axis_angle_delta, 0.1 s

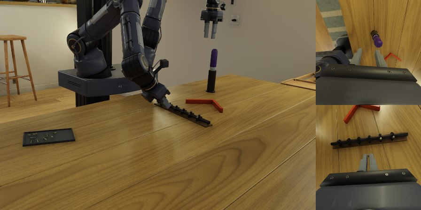R 547 -162 60, 2 70 -71, 99 -14 -10, 6. L 372 338 283, -1 -1 -100, 98 -18 -1, 38. Base. Camera 1264 -976 397, -65 70 -30, 72 69 5

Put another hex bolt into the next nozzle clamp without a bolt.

right position: 0.6 3.5 -0.8; rotation: 0.92 -0.11 -0.38 5.2; gripper: 0.0
left position: 0.0 0.0 0.0
base: 0.0 0.0 0.0
